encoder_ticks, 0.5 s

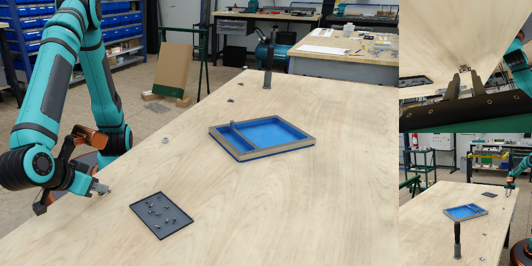R joints 69 15 107 24 99 -152, 344 -480 29, 15 73 -67, -98 20 1, 26. Base. Camera 812 -1023 518, -29 85 -44, 94 33 0
2830,2223,3270,2323,3173,313,26,0,0,2048

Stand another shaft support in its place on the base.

2830,2230,3278,2322,3160,307,26,0,0,2048
